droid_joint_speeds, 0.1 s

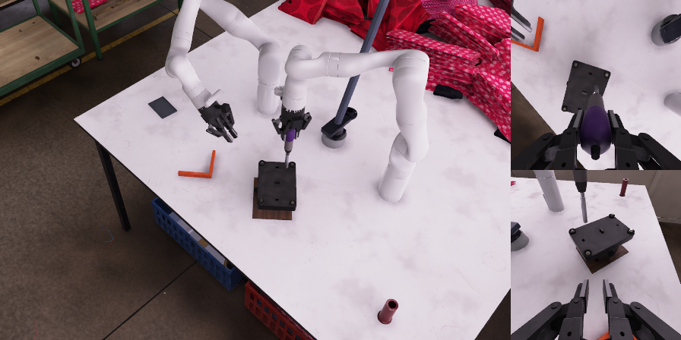R joints -51 47 -61 109 -10 51 103, 419 -192 200, -13 73 -67, 98 17 0, 21. L joints 13 22 -48 85 16 81 58, 348 27 321, -1 0 -100, -87 50 1, 34. Camera 1298 722 1573, -47 -42 -78, -69 72 3

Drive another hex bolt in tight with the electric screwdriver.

[0.00, 0.00, 0.00, 0.00, 0.00, 0.00, 0.00, 0.75, -0.09, 0.31, 0.12, -0.49, 0.17, 0.22, 0.33, 0.77]
